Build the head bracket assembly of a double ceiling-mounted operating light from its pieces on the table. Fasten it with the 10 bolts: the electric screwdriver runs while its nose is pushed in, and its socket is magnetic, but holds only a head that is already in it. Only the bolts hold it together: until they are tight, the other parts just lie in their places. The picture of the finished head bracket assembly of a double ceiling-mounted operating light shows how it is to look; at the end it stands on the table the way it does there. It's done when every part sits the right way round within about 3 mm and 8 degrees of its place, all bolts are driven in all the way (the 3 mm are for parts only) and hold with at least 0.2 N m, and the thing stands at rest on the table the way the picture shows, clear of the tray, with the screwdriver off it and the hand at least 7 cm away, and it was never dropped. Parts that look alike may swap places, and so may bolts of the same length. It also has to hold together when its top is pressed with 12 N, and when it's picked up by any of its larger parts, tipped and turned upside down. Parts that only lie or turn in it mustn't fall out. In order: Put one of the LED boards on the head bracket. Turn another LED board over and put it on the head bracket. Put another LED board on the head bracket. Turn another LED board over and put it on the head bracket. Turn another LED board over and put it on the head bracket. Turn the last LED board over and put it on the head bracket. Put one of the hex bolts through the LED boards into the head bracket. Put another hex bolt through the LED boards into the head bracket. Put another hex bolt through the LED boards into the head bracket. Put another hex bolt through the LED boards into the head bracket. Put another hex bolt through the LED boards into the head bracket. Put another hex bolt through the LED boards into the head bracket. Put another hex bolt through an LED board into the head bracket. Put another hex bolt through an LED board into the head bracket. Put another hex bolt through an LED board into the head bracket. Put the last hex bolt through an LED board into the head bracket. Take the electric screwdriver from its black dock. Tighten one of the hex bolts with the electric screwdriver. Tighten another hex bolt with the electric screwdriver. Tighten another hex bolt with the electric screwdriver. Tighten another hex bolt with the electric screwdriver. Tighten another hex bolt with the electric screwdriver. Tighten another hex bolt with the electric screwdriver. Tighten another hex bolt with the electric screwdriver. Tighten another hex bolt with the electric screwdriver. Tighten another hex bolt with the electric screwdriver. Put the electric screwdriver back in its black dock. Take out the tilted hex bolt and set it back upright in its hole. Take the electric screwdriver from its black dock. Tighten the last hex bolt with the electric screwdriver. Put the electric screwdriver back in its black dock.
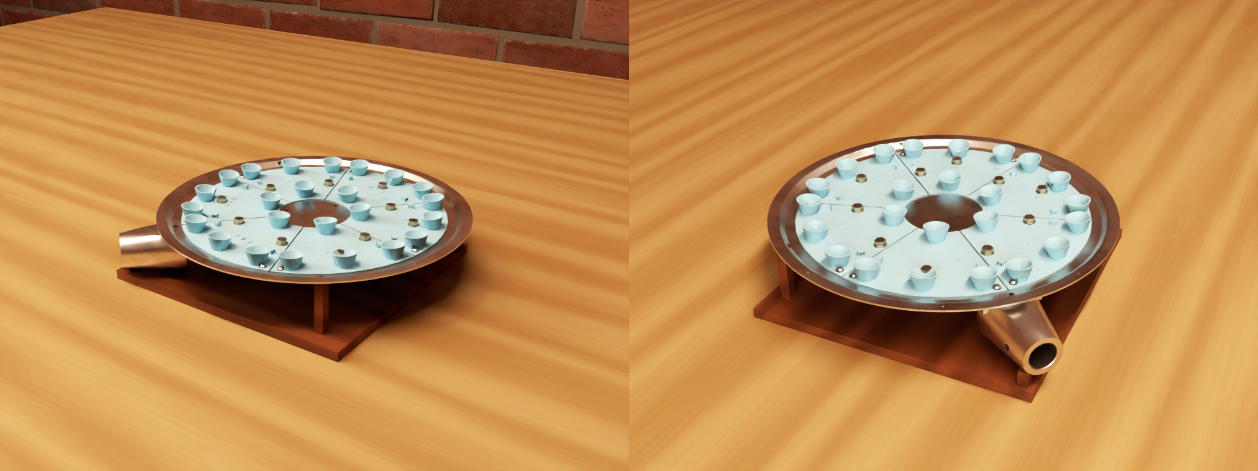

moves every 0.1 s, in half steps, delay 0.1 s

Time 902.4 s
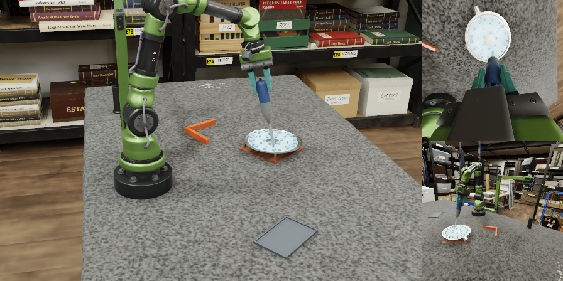C525 R541636633524597496596476487034e466561590

R496498500
R498498501499500498500
hold
hold
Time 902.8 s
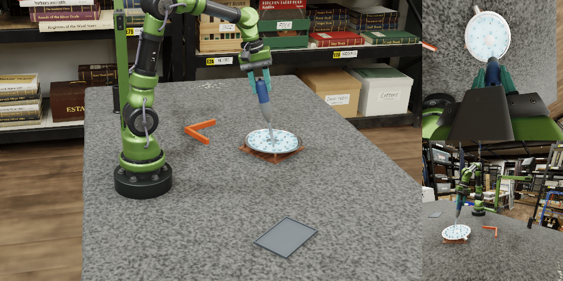C525 R540636632525597496596475487034e466561590

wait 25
R500502500
hold
R498504501
hold
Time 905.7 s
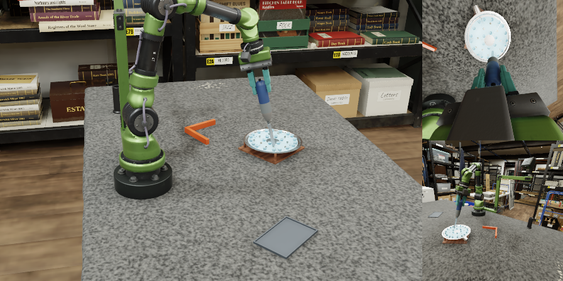C525 R540637633525597496596475487034e466561590

R500502500
hold
hold
hold
hold
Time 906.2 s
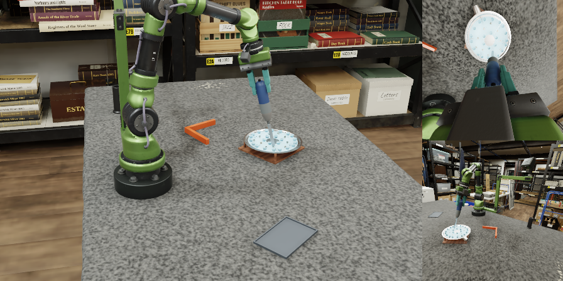C525 R540637633525597496596475487034e466561590

hold
hold
hold
hold
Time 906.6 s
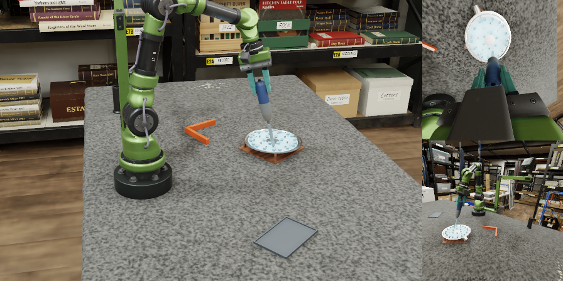C525 R540637633525597496596475487034e466561590

hold
hold
hold
hold
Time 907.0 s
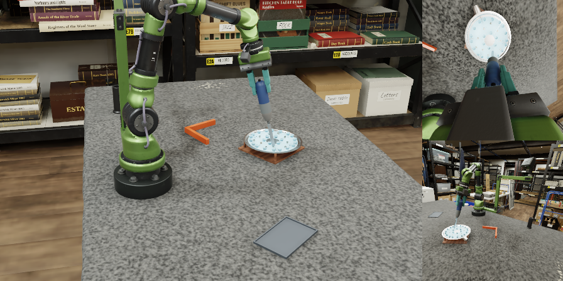C525 R540637633525597496596475487034e466561590

hold
hold
hold
hold
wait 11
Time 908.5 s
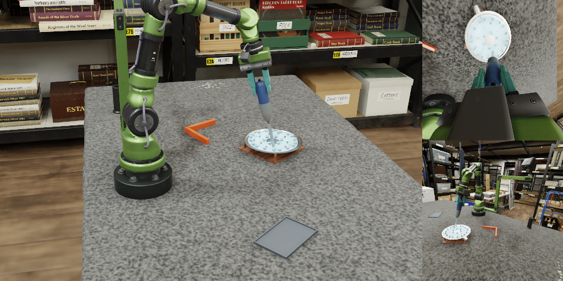C525 R540637633525597496596475487034e466561590

hold
hold
hold
hold
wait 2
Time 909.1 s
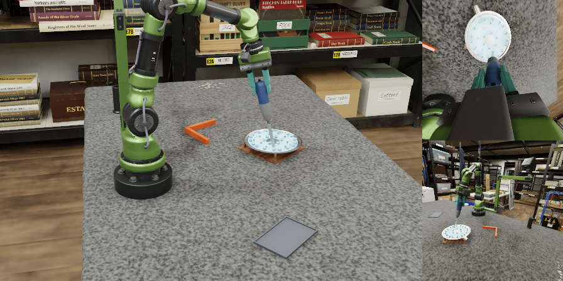C525 R540637633525597496596475487034e466561590

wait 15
R500498500
R498496501
R498490501
R500486500
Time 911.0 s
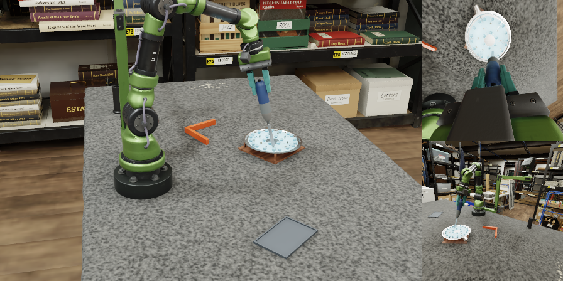C525 R540637633525597496596475487034e466561590

R504484500501500502500
R511484500502500506500
R523486499503500512500
R532490498505500517500
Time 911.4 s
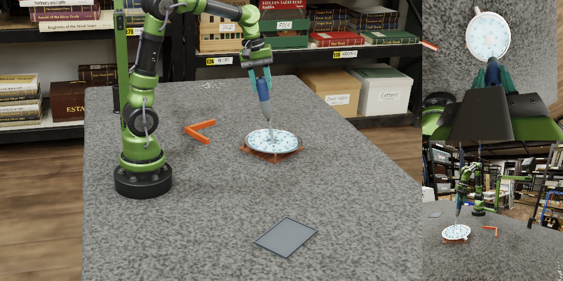C525 R541634633523597497596477487034e466561590

R538492498508500520500
R539492500508500520500
R534494499505500517500
R528496500503500514500
